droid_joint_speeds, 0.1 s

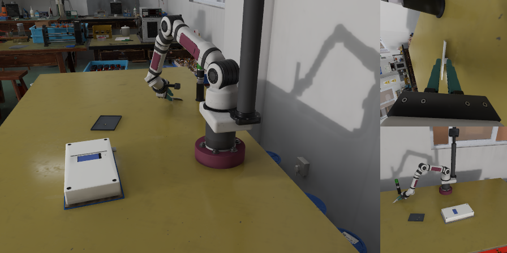R joints 67 62 90 -114 49 41, 71 -572 791, -41 -70 -59, 29 51 -81, 14. Camera 314 918 1303, -20 -89 -41, -97 22 0

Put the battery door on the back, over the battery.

[0.03, 0.05, -0.06, -0.01, -0.02, 0.00, 0.83]
